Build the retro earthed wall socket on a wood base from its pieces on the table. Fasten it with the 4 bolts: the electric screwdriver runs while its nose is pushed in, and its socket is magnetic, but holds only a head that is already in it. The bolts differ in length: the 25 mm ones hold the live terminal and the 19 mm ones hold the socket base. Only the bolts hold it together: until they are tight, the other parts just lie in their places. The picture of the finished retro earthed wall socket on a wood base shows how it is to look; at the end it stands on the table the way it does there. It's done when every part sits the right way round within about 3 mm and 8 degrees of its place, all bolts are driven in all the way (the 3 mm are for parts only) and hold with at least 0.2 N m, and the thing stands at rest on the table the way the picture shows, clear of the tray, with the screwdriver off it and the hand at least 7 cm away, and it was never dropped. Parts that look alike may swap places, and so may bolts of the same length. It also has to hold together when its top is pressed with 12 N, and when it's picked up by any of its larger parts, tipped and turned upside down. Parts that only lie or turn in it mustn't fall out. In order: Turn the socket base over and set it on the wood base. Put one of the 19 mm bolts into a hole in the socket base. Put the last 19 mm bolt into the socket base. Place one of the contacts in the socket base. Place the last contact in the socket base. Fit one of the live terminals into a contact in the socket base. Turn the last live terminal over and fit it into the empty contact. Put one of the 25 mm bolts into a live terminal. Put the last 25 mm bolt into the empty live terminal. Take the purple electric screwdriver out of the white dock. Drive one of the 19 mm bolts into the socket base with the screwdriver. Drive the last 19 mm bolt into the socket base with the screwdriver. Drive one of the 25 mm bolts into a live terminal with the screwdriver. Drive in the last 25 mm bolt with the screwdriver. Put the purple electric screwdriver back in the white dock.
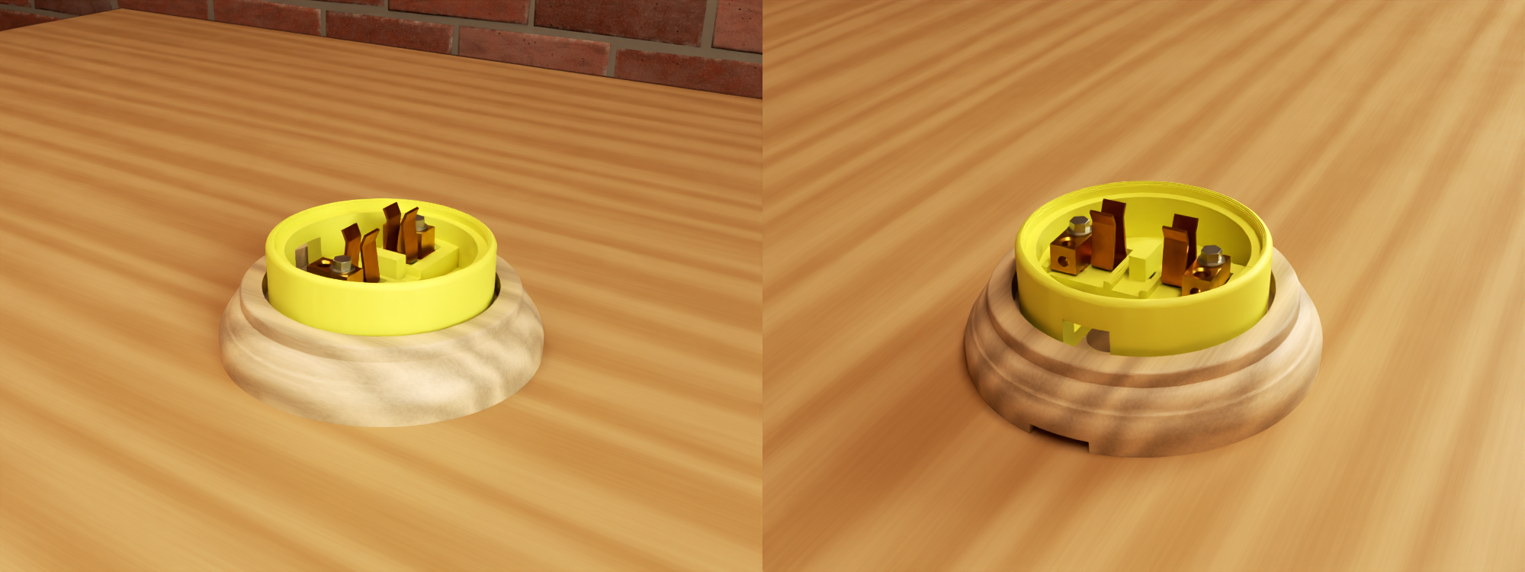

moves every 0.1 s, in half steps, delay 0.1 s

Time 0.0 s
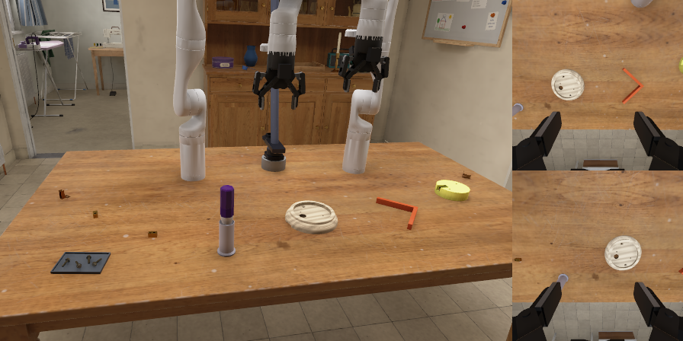C523 R515560507501600500598499519085e453468553 L579549526500600500598500520085e607467599

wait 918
L502502498500494500500
L509506494502484498500
L519512487505470497500
L526516483507456497500
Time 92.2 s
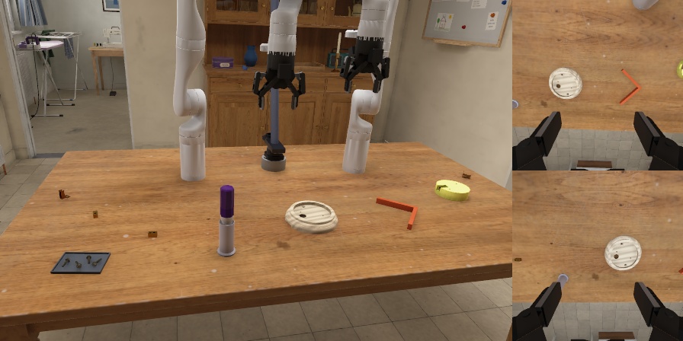C523 R515560507501600500598499519085e453468553 L581550524501600503594498535085e606467597

L531518480509444498500
L536522475509438498500
L538522475509436496500
L540522475509436496500
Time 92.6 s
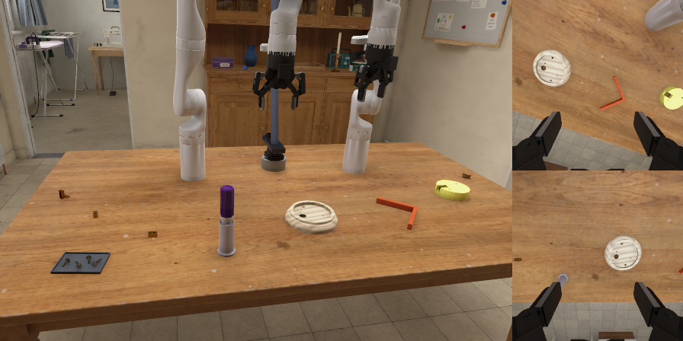C523 R515560507501600500598499519085e453468553 L588554520501600509573493568085e605467589

L539522479509436494500
L542524482509436494500
L540524485507436493500
L539522489508436491500
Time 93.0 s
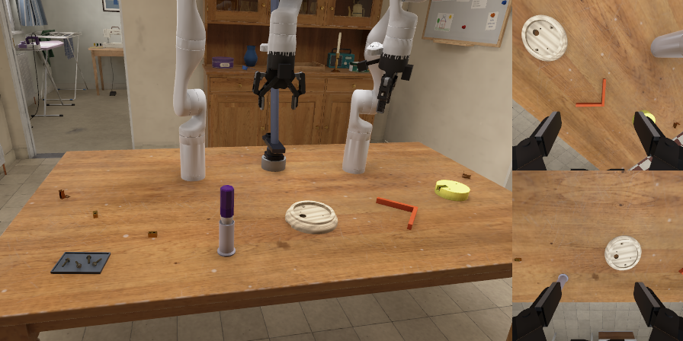C523 R515560507501600500598499519085e453468553 L596559516500599516534485593085e605469581

L538522493508436489500
L542524494508436489500
L544524496509436487500
L543524498511438488500
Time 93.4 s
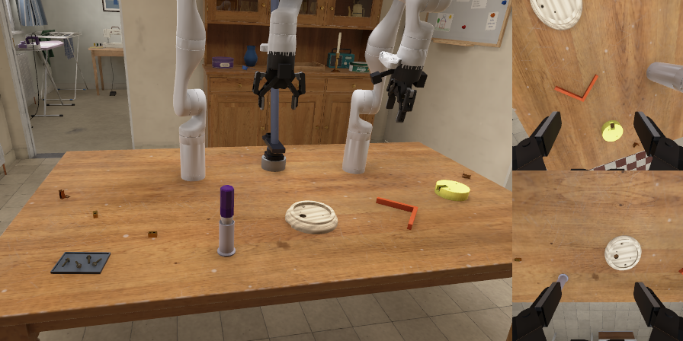C523 R515560507501600500598499519085e453468553 L604564515498598522486478597085e605470574

L543522500509438485500
L542522502509438485500
L540522504509438484500
L544524505509438484500
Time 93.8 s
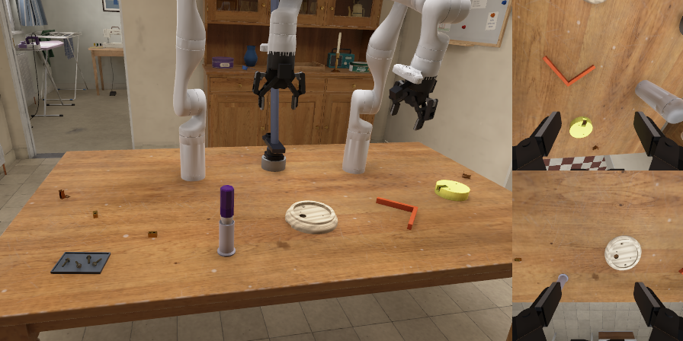C523 R515560507501600500598499519085e453468553 L613569515497596528442475578085e606472568

L542522504508438481500
L544524507510438482500e494512470
L541524508510440482500
L545522509510440480500
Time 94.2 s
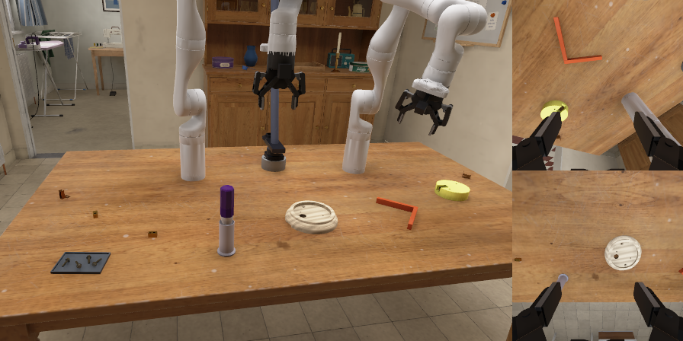C523 R515560507501600500598499519085e453468553 L622574516496594534411481542085e605475562

L545520509509440477500
L545522511509440477500
L540524512509440477500
L538524512511440476500
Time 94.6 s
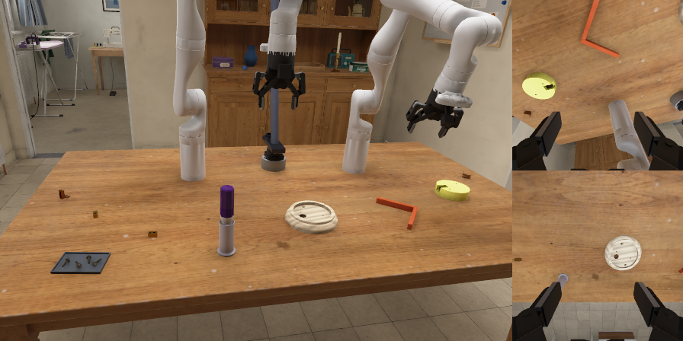C523 R515560507501600500598499519085e453468553 L631578518495592538400495498085e605477556

L538522514511442474500
L540522516511442474500
L542522516509442473500
L543522519510442471500
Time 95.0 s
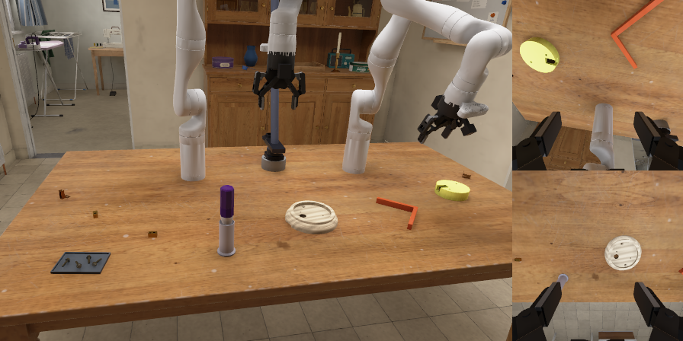C523 R515560507501600500598499519085e453468553 L639583521494590543411515456085e605481548

L541522518510444471500e493524462
L539524518512444472500
L539524518512444470500
L541522520511444467500
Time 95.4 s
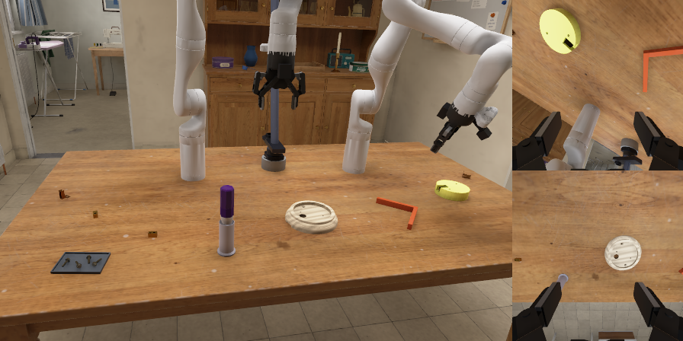C523 R515560507501600500598499519085e453468553 L648588525494587548442536427085e605487540

L538522522511444467500
L536524524511446467500
L538524524511446467500
L538522524511446465500
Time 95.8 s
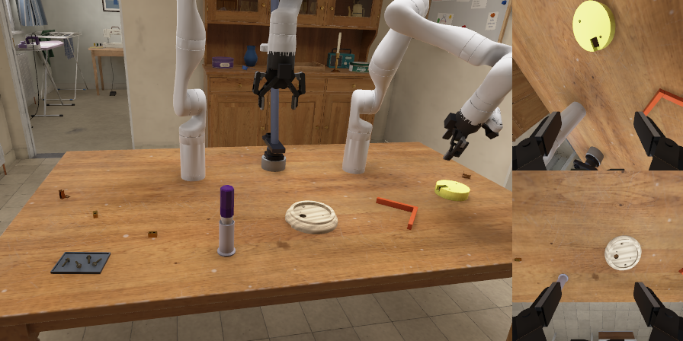C523 R515560507501600500598499519085e453468553 L658594530494585553492553415085e605493532

L538522526511446464500
L535524527511448464500
L535524529511448464500e496546456
L537524530511448464500
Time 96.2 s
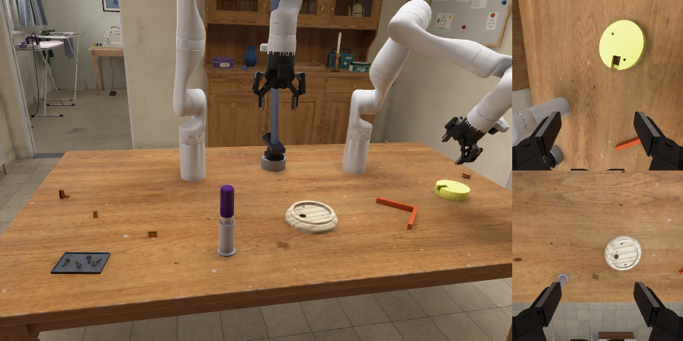C523 R515560507501600500598499519085e453468553 L665598535494582557534556424085e605502524

L539522528512450462500
L542524527512450462500
L540524526512450460500
L542522527512450460500
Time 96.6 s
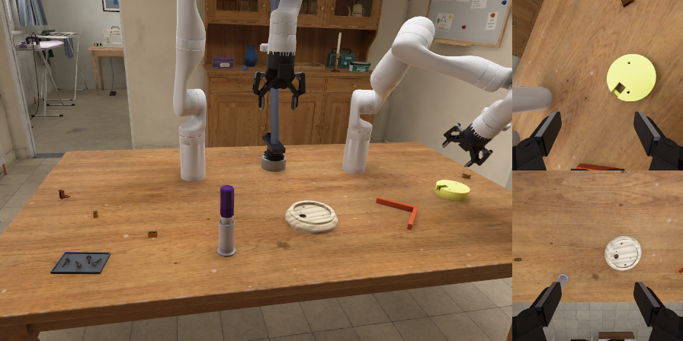C523 R515560507501600500598499519085e453468553 L674604542495578563577543453085e607514515

L542522525510452459500
L544522527511452457500
L542524527513454458500
L540524524513454458500
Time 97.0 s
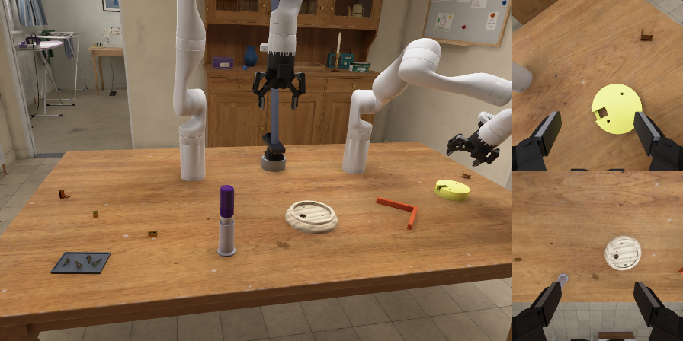C523 R515560507501600500598499519085e453468553 L684608548495574568597518487085e611527507

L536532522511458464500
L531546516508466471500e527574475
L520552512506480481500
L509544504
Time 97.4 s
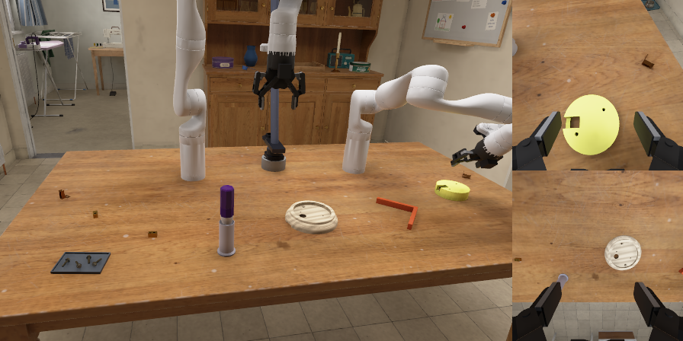C523 R515560507501600500598499519085e453468553 L689617551494571571600500509085e617542502

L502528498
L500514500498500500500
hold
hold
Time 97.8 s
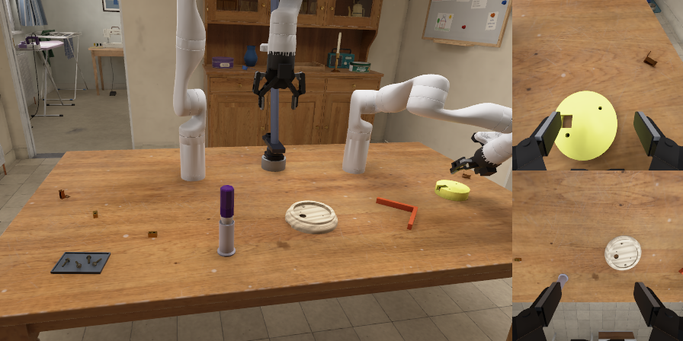C523 R515560507501600500598499519085e453468553 L689620551494571570600499509085e617544501

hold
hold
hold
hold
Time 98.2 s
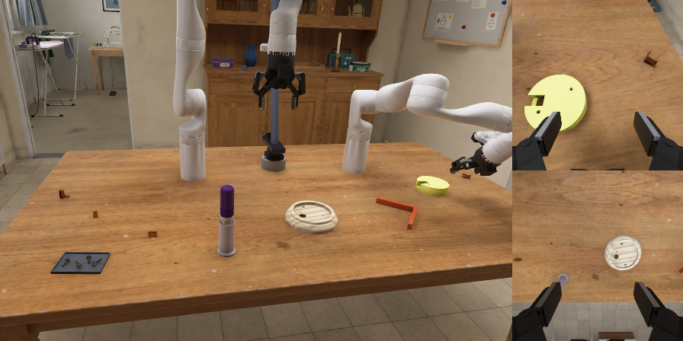C523 R515560507501600500598499519085e453468553 L689620551494571570600499509085e617544501

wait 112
L495500503
L486500509
L476500516
L467502520500498500500
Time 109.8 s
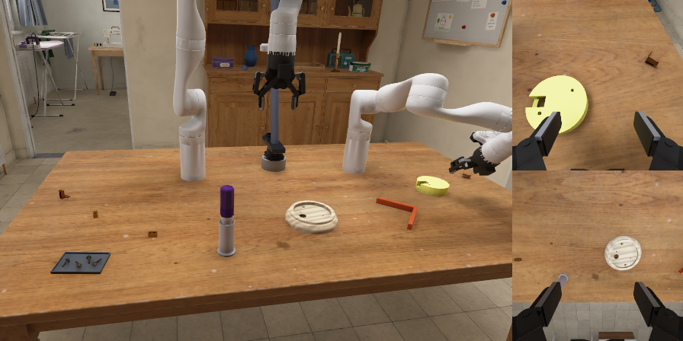C523 R515560507501600500598499519085e453468553 L687620552494571570600499509085e615543501

L464504519
L468504516502498500500
L469502514
L463502523
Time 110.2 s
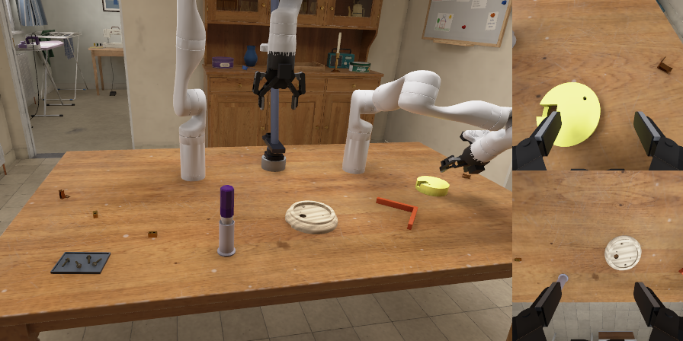C523 R515560507501600500598499519085e453468553 L681621556493571570599499510085e609542501

L460500525
L469500522
L481500513
hold
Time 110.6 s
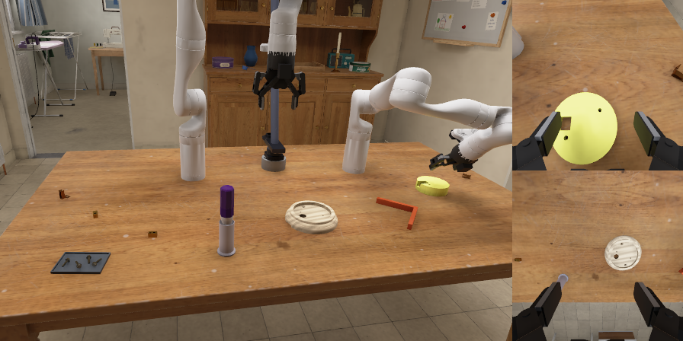C523 R515560507501600500598499519085e453468553 L674621561493571570599500510085e603540502

hold
L500500500
hold
hold
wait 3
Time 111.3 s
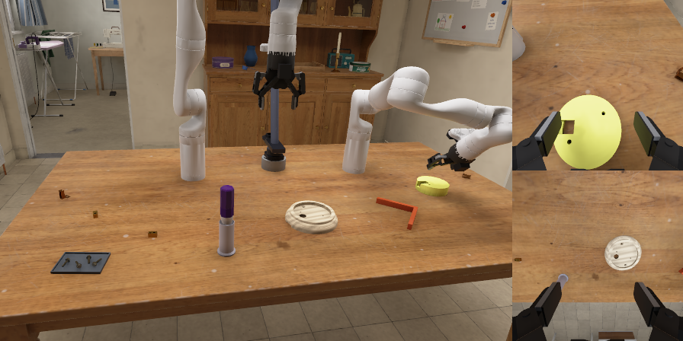C523 R515560507501600500598499519085e453468553 L673621561493571570599500510085e603540502

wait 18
L500502500
L500512500
L500526500
L502540502
L502546500
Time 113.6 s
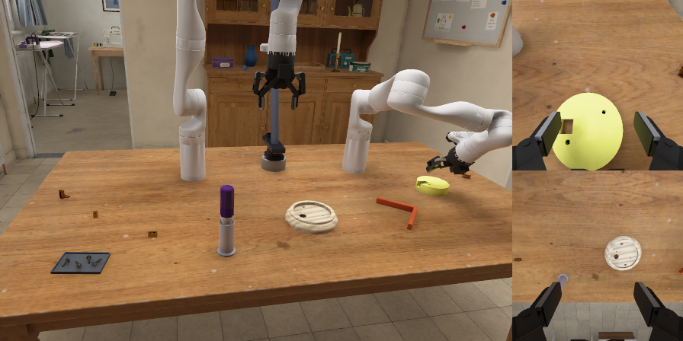C523 R515560507501600500598499519085e453468553 L673626561493571570599500510085e604544501

L502542500
L500532500498500500500
L500522500
L498514498
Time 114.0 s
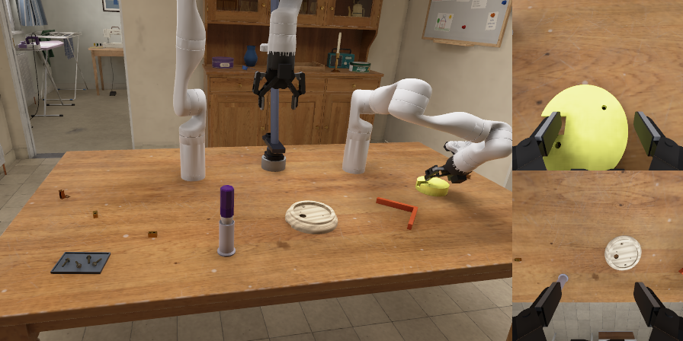C523 R515560507501600500598499519085e453468553 L673633561493571570599500511085e605548500

L500510498e500512498
L500506500
L500504500
hold
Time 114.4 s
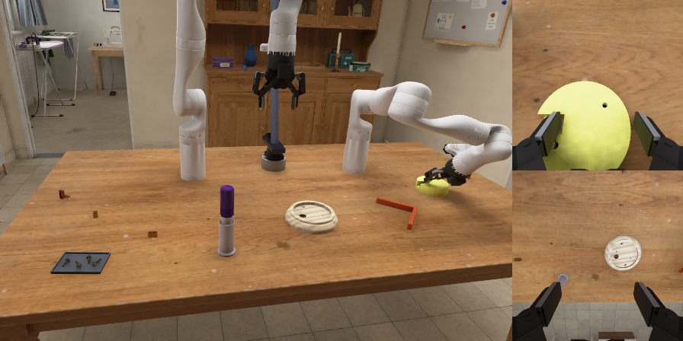C523 R515560507501600500598499519085e453468553 L673635561493571570599500511085e605550499

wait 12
L500500500500500500460
L500500500500500500460
L500500500500500500460
L500500500500500500460
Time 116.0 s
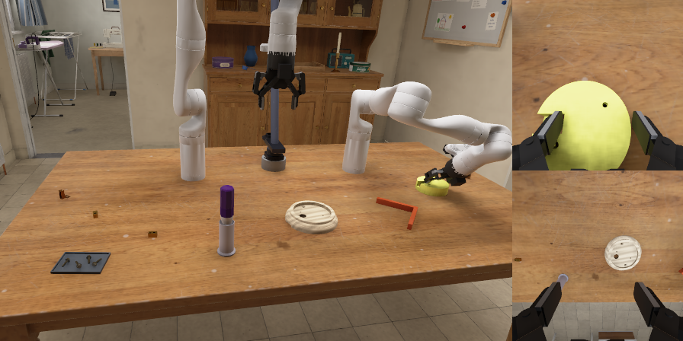C523 R515560507501600500598499519085e453468553 L673635561493571570599500511076e605550499

L500500502500500500490
L500500502500500500490
L500494502500500500490
L500484500
L500470498
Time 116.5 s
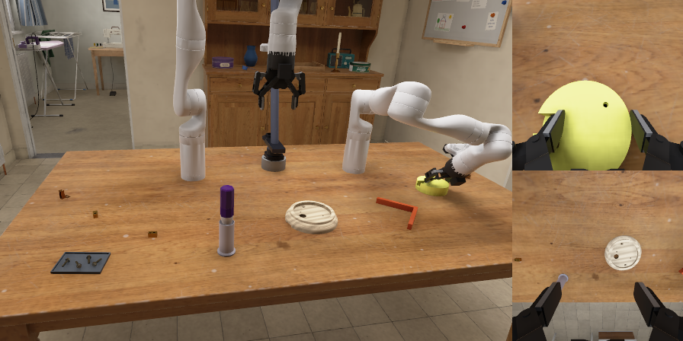C523 R515560507501600500598499519085e453468553 L673633561493571570599499511076e605549499

L500456498
L500452500
L498462500
L498476500
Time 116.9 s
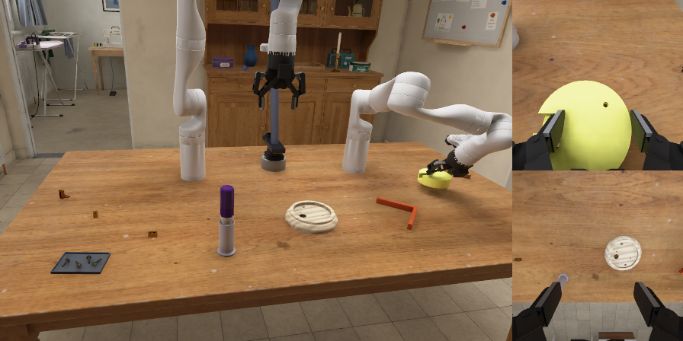C523 R515560507501600500598499519085e453468553 L673625561493571570599499510076e603542501

hold
hold
L500500500
hold
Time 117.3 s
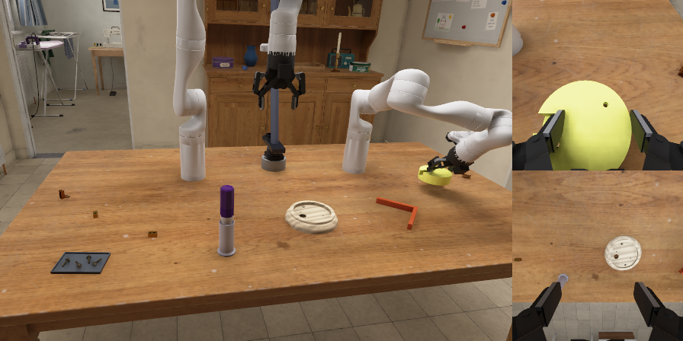C523 R515560507501600500598499519085e453468553 L673624561493571570599499510076e603542501

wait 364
L500498498500500502500
L499496485495502505500
L496492467490504510500
L492488439480506518500
L487486420473508525500
